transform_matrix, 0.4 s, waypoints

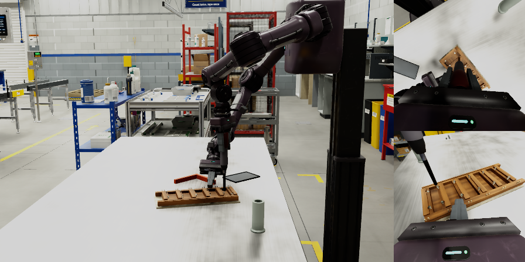R 437 74 800, 8 85 -51, 100 -9 1, 0. L 377 154 974, -7 3 -100, 50 87 0, 34. Base. Camera 343 1708 1336, 9 -98 -19, -100 -9 -1
right matrix: 0.035 0.996 0.083 0.437 0.513 -0.089 0.854 0.074 0.858 0.013 -0.514 0.800; gripper: 0.000
left matrix: -0.865 0.498 -0.067 0.377 0.497 0.867 0.034 0.154 0.075 -0.004 -0.997 0.974; gripper: 0.034
base: 0.000 0.000 0.000

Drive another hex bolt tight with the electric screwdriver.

right matrix: 0.040 0.996 0.081 0.436 0.525 -0.090 0.846 0.072 0.850 0.009 -0.527 0.795
left matrix: -0.865 0.498 -0.067 0.377 0.497 0.867 0.034 0.154 0.075 -0.004 -0.997 0.975; gripper: 0.000
